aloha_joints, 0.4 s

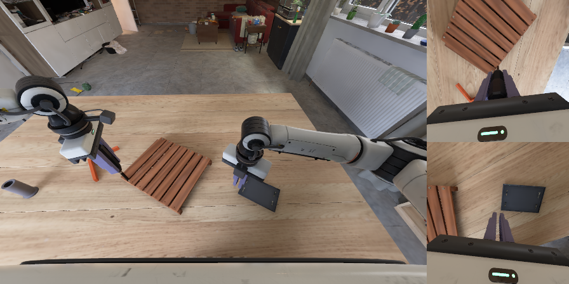R joints 66 32 -81 115 -110 94 114, 364 -91 87, -1 1 -100, -54 -84 -1, 8. L joints 101 71 -106 117 -89 84 -26, 392 329 165, 0 0 -100, -95 -31 0, 29. Torso joints 373. Base. Head 0 50. Camera 147 0 577, 64 0 -77, 0 -100 0
[1.768, 1.234, -1.845, 2.041, -1.554, 1.466, -0.452, 0.23, 1.151, 0.554, -1.419, 2.014, -1.919, 1.640, 1.992, 0.07, 0.373, 0.000, 0.000, 0.000, -0.001, 0.873]

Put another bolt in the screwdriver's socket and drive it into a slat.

[1.770, 1.233, -1.844, 2.042, -1.553, 1.468, -0.451, 0.00, 1.073, 0.623, -1.476, 2.015, -2.022, 1.564, 1.972, 0.07, 0.373, 0.000, 0.000, 0.000, -0.001, 0.874]
